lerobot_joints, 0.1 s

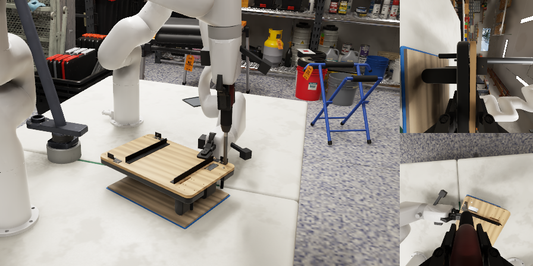R joints 11 2 19 107 1 64 32, 501 -67 286, 8 9 -99, -4 -100 -9, 34. L joints 8 40 7 122 94 83 -72, 448 -18 83, -13 -99 -2, -1 -2 100, 24. Camera 670 -1010 610, -22 89 -40, 96 26 5
{"right_j1.pos": 11.1, "right_j2.pos": 1.7, "right_j3.pos": 19.2, "right_j4.pos": 107.3, "right_j5.pos": 1.4, "right_j6.pos": 64.4, "right_j7.pos": 32.4, "right_grip.pos": 38, "left_j1.pos": 8.3, "left_j2.pos": 39.8, "left_j3.pos": 6.6, "left_j4.pos": 122.1, "left_j5.pos": 94.2, "left_j6.pos": 83.0, "left_j7.pos": -72.5, "left_grip.pos": 27}

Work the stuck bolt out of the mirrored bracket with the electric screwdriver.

{"right_j1.pos": 11.0, "right_j2.pos": 2.0, "right_j3.pos": 19.1, "right_j4.pos": 107.1, "right_j5.pos": 1.4, "right_j6.pos": 64.9, "right_j7.pos": 30.2, "right_grip.pos": 0, "left_j1.pos": 9.3, "left_j2.pos": 39.2, "left_j3.pos": 6.5, "left_j4.pos": 122.5, "left_j5.pos": 94.2, "left_j6.pos": 81.0, "left_j7.pos": -72.1, "left_grip.pos": 0}
